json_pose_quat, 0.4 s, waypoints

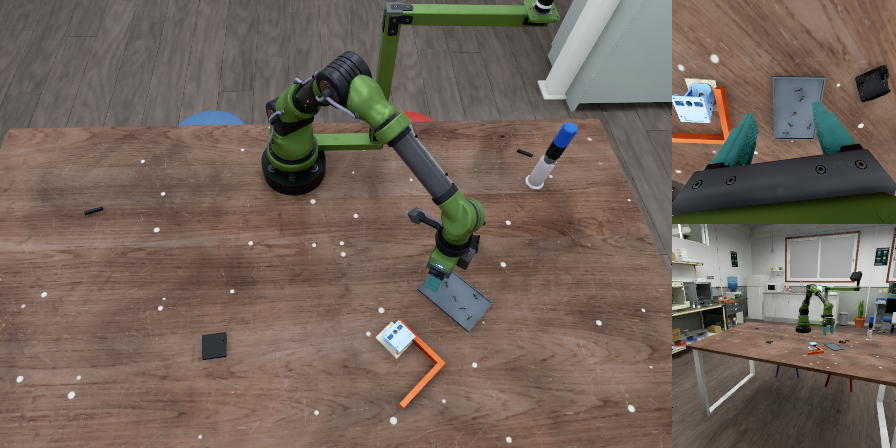R 364 320 111, 2 4 -100, -82 57 0, 70. Camera 773 56 1013, -51 4 -86, 4 100 2
{"arm": {"position": [0.364, 0.320, 0.111], "rotation": [0.018, -0.465, 0.885, 0.012], "gripper": 0.070}}

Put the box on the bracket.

{"arm": {"position": [0.244, 0.417, 0.078], "rotation": [0.033, -0.577, 0.816, 0.024]}}
